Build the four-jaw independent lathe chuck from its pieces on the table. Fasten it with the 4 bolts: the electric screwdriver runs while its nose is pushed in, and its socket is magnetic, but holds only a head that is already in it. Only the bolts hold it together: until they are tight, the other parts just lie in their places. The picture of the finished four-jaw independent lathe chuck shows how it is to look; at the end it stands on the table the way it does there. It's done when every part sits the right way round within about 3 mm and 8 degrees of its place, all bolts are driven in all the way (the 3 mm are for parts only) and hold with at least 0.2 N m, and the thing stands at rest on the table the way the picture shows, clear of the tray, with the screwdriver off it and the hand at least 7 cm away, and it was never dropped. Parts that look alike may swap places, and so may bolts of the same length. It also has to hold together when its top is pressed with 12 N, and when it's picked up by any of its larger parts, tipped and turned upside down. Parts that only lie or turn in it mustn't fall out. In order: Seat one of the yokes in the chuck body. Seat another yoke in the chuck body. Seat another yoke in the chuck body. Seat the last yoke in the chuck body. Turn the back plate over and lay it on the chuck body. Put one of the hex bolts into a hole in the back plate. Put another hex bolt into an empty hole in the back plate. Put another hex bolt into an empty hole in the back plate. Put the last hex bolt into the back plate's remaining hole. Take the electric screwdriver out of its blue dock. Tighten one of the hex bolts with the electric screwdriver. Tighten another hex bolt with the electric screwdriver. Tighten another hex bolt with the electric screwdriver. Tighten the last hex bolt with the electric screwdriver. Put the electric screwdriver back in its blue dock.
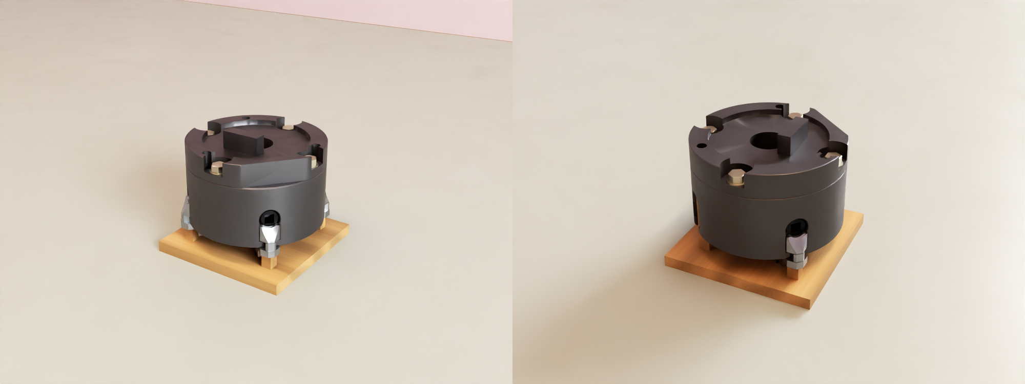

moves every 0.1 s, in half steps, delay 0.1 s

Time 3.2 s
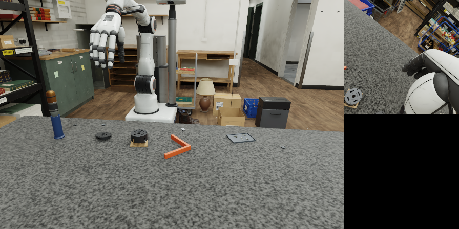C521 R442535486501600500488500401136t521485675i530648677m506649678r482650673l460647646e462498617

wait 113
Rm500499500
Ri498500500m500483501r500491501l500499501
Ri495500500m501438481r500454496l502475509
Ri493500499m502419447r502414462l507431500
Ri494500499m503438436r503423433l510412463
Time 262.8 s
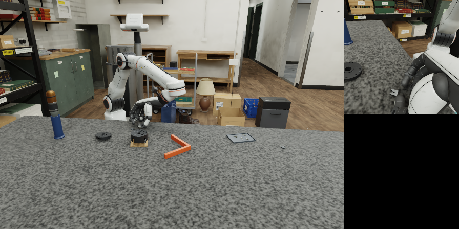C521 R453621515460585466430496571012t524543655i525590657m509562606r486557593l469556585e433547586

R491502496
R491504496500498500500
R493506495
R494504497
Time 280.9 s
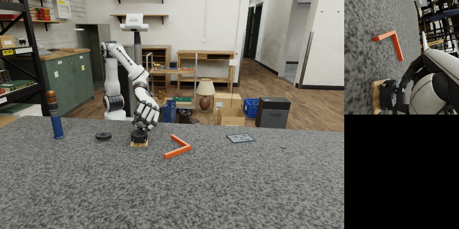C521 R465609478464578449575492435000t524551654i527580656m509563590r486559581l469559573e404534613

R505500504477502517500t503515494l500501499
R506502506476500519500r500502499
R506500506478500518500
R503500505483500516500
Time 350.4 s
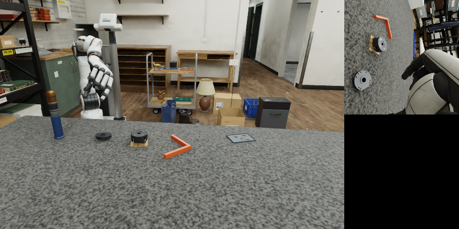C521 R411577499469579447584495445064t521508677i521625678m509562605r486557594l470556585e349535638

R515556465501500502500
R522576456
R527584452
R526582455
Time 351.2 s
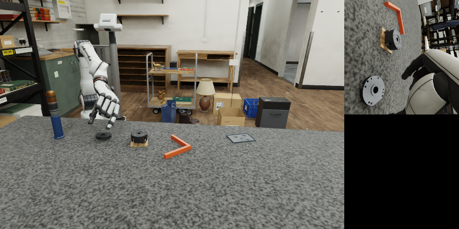C521 R420604483469579447584496445065t521508677i521625678m509562605r486557594l470556585e359534621

R501504497
R498498501497500499500
hold
hold
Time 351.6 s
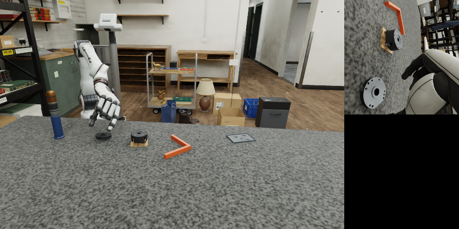C521 R420605483470579446584495445065t521508677i521625678m509562605r486557594l470556585e359534621

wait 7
R499500503
R498504505496500502500
R498510510491500505500
R500516513487502509500
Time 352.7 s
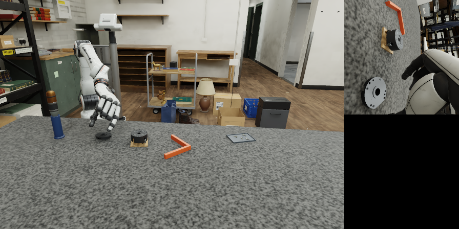C521 R420606484469577444584495446065t521508677i521625678m509562605r486557594l470556585e358534622

R501518515485502510500
R502520517483500511500
R501520515483500511500
R502522517483500511500
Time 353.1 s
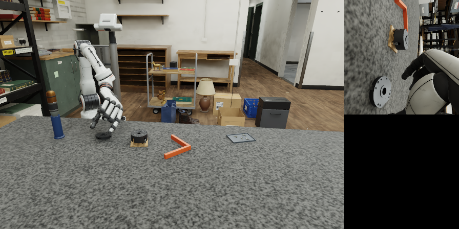C521 R421610487463567436584495446065t521508677i521625678m509562605r486557594l470556585e357534624

R504522516485500510500t500501500i500499500
R503526514483500511500t501505500i501498500m500500499r500500499l500500499
R502528512485500510500t501510500i501493500m500500496r500501497l500500497
R500526509490500507500t501518500i501485500m500499495r500500496l501500496
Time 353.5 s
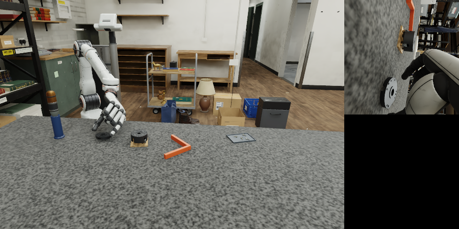C521 R421615489458557429584495446061t521511677i521624678m509562605r486557593l470556584e357534623

R498520505495500503500t501517499i501484499m500500495r500500496l501501496
R498516501498500501500t499495500i499502500m500500504r500500503l500500503
R498512501i499507500r500500503l500500503
R498512501t501490500i499508500
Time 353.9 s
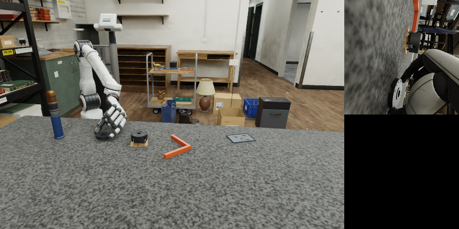C521 R421619490457554427584495446052t521516677i521617678m509561605r486557592l470556583e359534622

Rt500497500i500503500r500500501l500500501
Rt501499500i500500499r500500501
Rt502500500i500499500
R497500499
Rt503500500
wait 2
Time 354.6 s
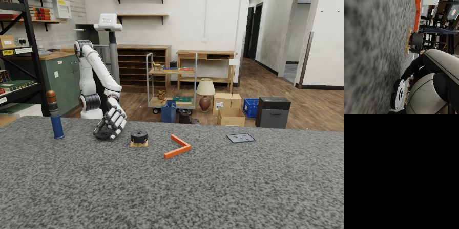C521 R421620490457554428584495446056t520513676i521619678m509562606r486557594l470556584e359534621

Rt503501501
Rt502505501i500496500
hold
Ri500496500
Rt502504500i501495500
Ri500495500
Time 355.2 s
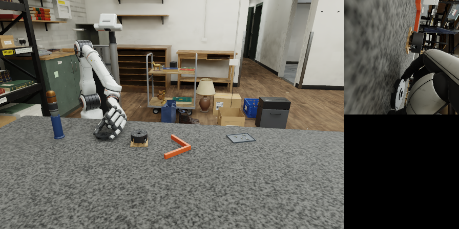C521 R421620490457554428584495446050t519517677i521614678m509562606r486557594l470556584e359534621

Ri500499500
Rt502504500
Rt502504500i500501500
Rt502504500
Rt502505500
hold
Rt502505500
Rt503505499i501494499m500500499
Rt503513498i502486498m500500496r500500496l500500497
Rt503521497i502479497m500499495l501500496
Rt503522497i502480498m500500495r500500496
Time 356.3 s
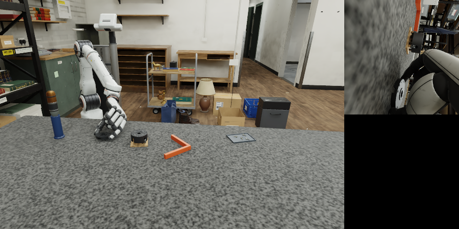C521 R421620490457554428584495446044t520522676i522612678m509562603r486557592l470556583e359534621

Rt503523497i501479498m500500495r500500496l501501496
Rm500500495r500501496
Ri502479497m500500496r500501496l500501497
Rm500500496r500501496l500501497
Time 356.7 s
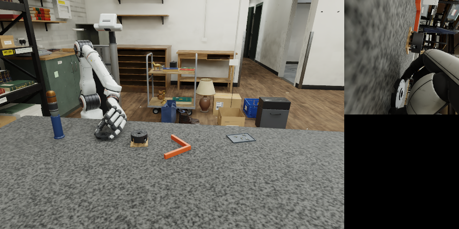C521 R421620490457554427584495446043t519523677i521612678m509561597r486558586l471557578e359534621

Rm500500496r500501496l500501497
Rm500500496r500501496l500501497
Rm500501496r500501497l500501497
Rr500501497
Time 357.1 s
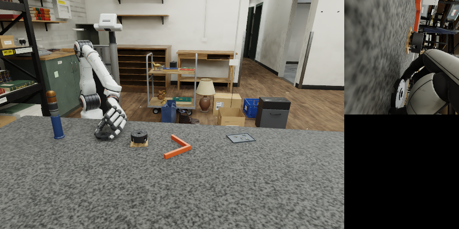C521 R421620490457554427584495446043t519522677i522612678m509562592r486559582l470558574e359534621

Rm500502498r499502498l499501498
hold
Rr499502499
hold
hold
Rt504523497
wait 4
Ri501479497
hold
hold
hold
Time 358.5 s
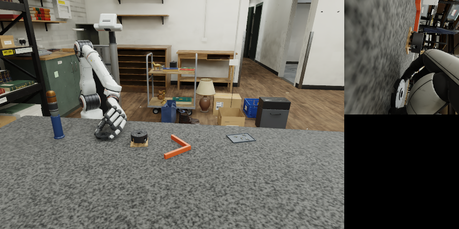C521 R421620490457554428584495446044t519523677i521612678m509564589r485561579l469559572e359534621

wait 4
R498498501
R498494501
R498492501
R499486503499502498500
R499480503500502496500
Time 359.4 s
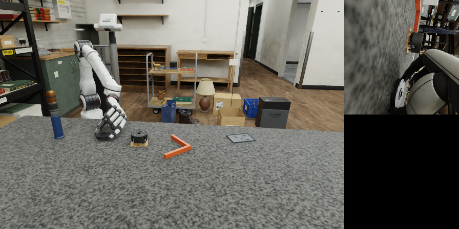C521 R421619490457554428584495446044t522522677i521612678m509564589r485561579l469559572e359534622

R501476502501504493500t500523496
R500476500501508488500
R500476500500510484500t499523496
R497476499500512479500
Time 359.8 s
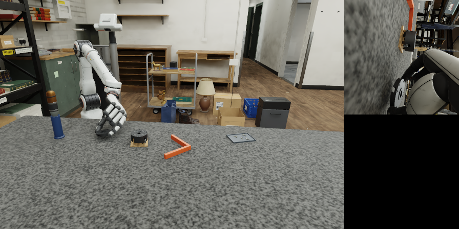C521 R421615490457557430581490443044t522523677i521612678m509564589r485561579l469559572e358534623

R496480497503516476500
R496482497504518473500t500522496
R497482499503518471500i503479497
R496484500502518470500
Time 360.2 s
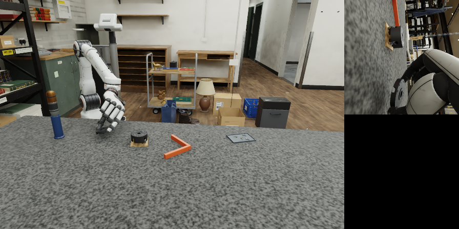C521 R421611490462568437569475432044t521522677i521612678m509564589r485561579l469559572e357534624

R496486500504520469500
R497484499504520469500
R497484499502520470500
R496484497502520470500
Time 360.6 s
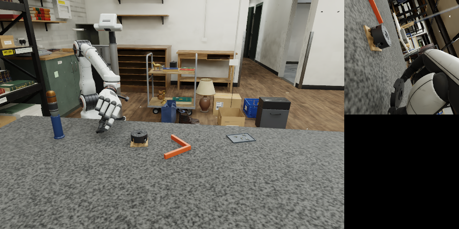C521 R421609490471578445550463422044t521523677i522612678m509564589r485561579l469559572e356534625

R495486498502520470500
R495486498502520470500
R495488498502520470500
R493488499502518470500
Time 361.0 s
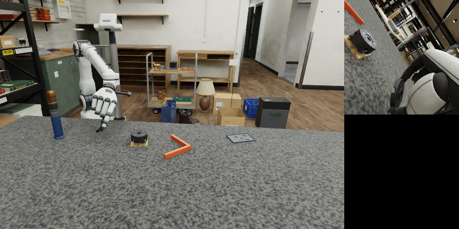C521 R421607489482585450528456415044t520523676i522612678m509564589r485561579l469559572e356534625

R494486501502518470500
R496486500502520470500
R496488500502520470500
R496490500502520470500
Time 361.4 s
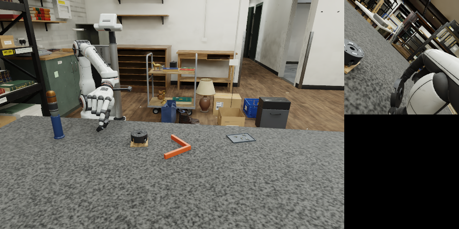C521 R420605489496588454504454411044t520522676i522612678m509564589r485561579l469559572e355534626

R495488498500520470500
R495488498500520470500
R494488501499520469500
R494488501497520470500
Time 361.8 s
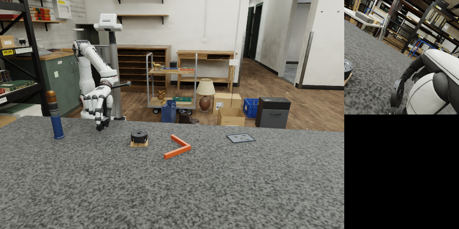C521 R420603489510588454480456412044t520523676i522612678m509564589r485561579l469559572e355534627

R494488501498520471500i501479497
R495486503500520470500
R495486503497520470500
R496488500497520470500
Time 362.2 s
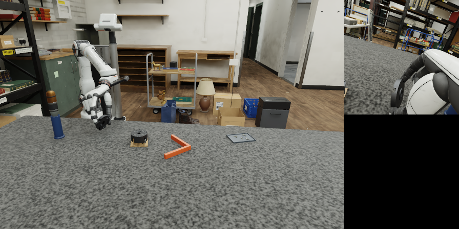C521 R420601489523584450457463418044t519523676i522612678m509564589r485561579l469559572e354534628

R496488500497520470500
R496486500496520471500t503523497
R496486500496520471500
R496486500495518469500
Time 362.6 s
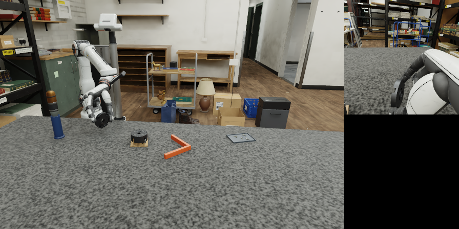C521 R420598488533576444438473426044t519523677i522612678m509564589r485561579l469559572e354534628

R496486500495518469500
R496486500496520471500
R496484502496520471500
R496486502495516473500
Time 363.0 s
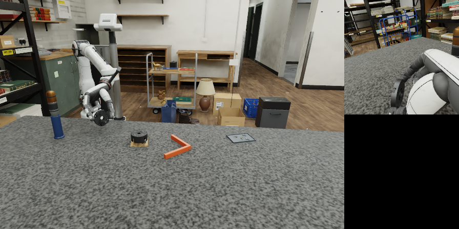C521 R420595488541565436423488437044t520523677i522612678m509564589r485561579l469559572e353534628

R496488502494514476500
R498488501495512482500
R498490501497510486500
R496492500499506489500
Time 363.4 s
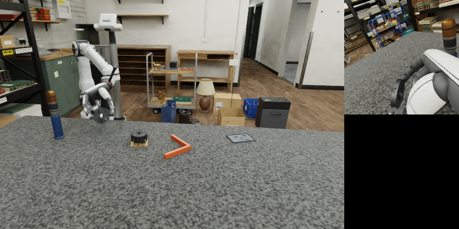C521 R420593488544557430417497445044t519523677i522612678m509564589r485561579l469559572e353534629

R496496500499504494500
hold
R499498503499500498500
hold
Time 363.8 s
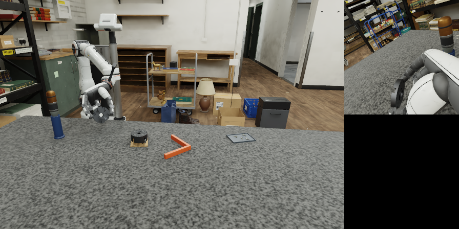C521 R419593488545554429415500447044t519523677i521612678m509564589r485561579l469559572e353534628

R498496501
hold
R498504501
R498518501e500520500
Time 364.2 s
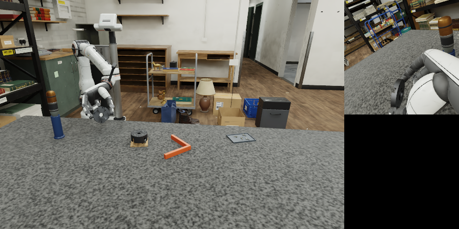C521 R419593488545554429415500447044t519523677i522612678m509564589r485561579l469559572e353534628

R498534501e500540500
R498542501e498550501
R498542501e498548501
R498538501e500542500
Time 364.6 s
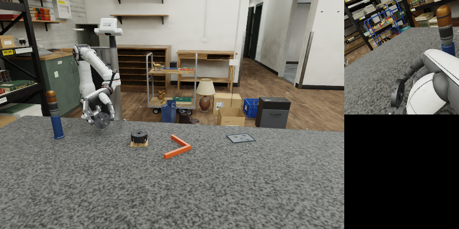C521 R419602488545554429415500447044t519523677i521612678m509564589r485561579l469559572e353543628

R498522501
hold
hold
hold
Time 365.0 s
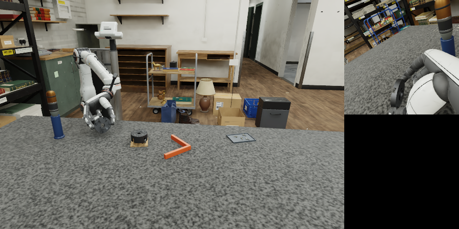C521 R419605488545554429415500447044t519523677i521612678m509564589r485561579l469559572e353546628

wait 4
R498500501
R497504504
R497508504
R498510501
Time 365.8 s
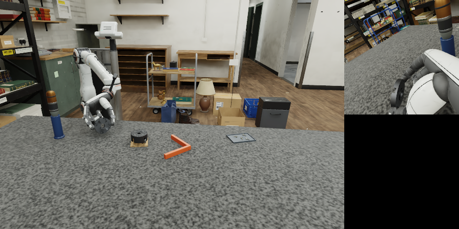C521 R419606488545554429415500447044t519523677i521612678m509564589r485561579l469559572e353546628

R500512500
R500512500
R498512501
R498512501
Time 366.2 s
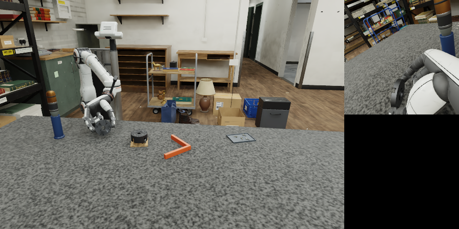C521 R420609488545554429415500447044t519523677i521612678m509564589r485561579l469559572e354546627

R496510502
R496508502
R496508502503500501500
R496506502509500504500
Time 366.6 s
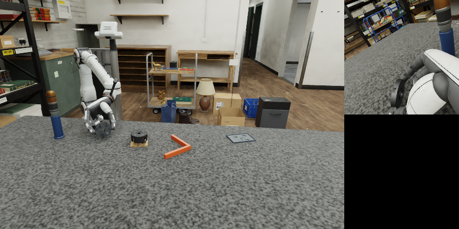C521 R419612488545554429415500447044t519523677i521612678m509564589r485561579l469559572e355546627

R498504501514502509500
R499500503520502512500
R498498505526500515500
R496498505529498516500
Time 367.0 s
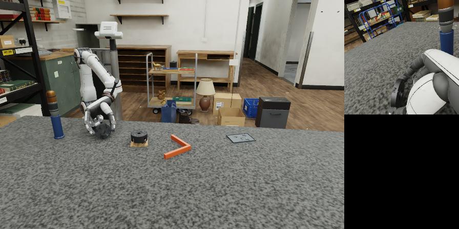C521 R419613488540566436415500448044t520523677i522612678m509564589r485561579l469559572e357545624

R497498504529498516500
R496498502527500517500
R498500501527500517500
R500500500529500516500
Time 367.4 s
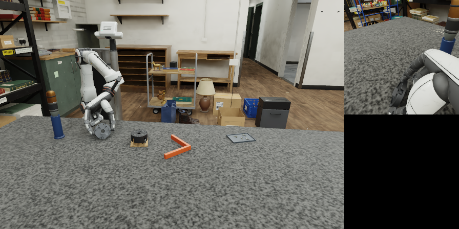C521 R418614490530582451415500447044t520523677i522612678m509564589r485561579l469559572e361546619

R499500498530500518500
R499502498530500518500
R499504498527500517500
R498504496527500517500
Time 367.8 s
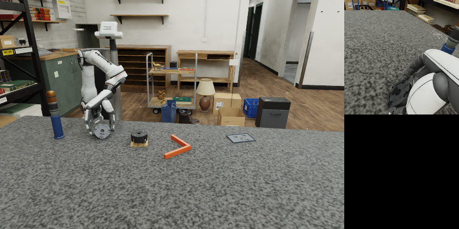C521 R417614491520593468415500448044t520523677i522612678m509564589r485561579l469559572e366547612

R500506496527500517500
R500506496529500516500
R500506496529500516500
R501506497527500517500
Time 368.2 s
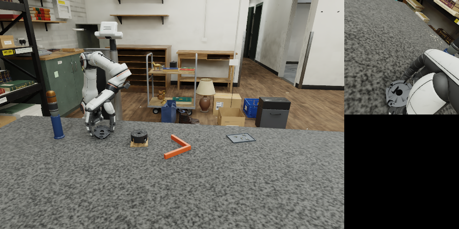C521 R417616491506599492415501448043t520523677i521612678m509564589r485561579l469559572e377551599

R501508497525500516500
R498506496521500514500
R498504496515500510500
R499502498510500506500
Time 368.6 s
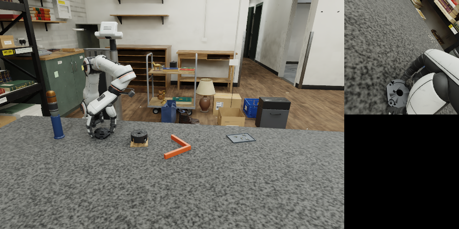C521 R417618492495599509415500448044t520523677i522612678m509564589r485561579l469559572e384557589

hold
Rt501522497
hold
hold
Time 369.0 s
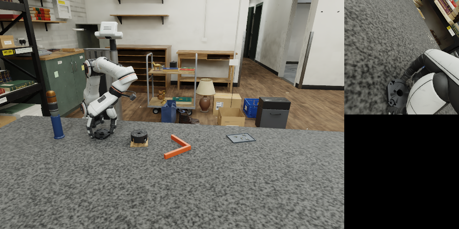C521 R417618492493599512415501448044t521523677i522612678m509564589r485561579l469559572e385558588

Rt501522496
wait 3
R497492504
R499488503500498500500
R502484499
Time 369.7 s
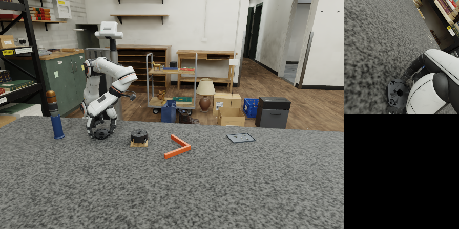C521 R417618492493599512415500447044t521523677i522612678m509564589r485561579l469559572e385558588

R504480498500494500500i502478497
R507474496499490498500
R512468493499484498500
R517466489500478496500
